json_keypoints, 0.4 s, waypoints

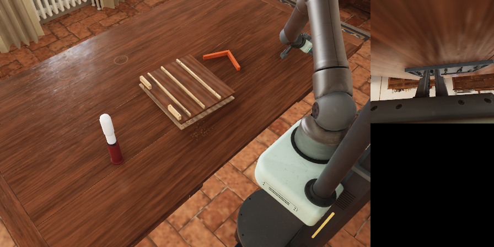R 390 -561 18, -18 -79 -59, 97 -22 0, 9. Base. Camera -114 730 963, 47 -43 -77, -68 -73 0
{"arm": {"points": [411.1, -466.6, 88.6, 375.3, -558.1, 18.2, 403.7, -564.6, 18.2]}, "base": [0.0, 0.0, 0.000]}

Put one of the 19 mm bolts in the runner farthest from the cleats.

{"arm": {"points": [411.2, -466.6, 90.6, 379.8, -559.0, 20.2, 399.3, -563.5, 20.1]}}
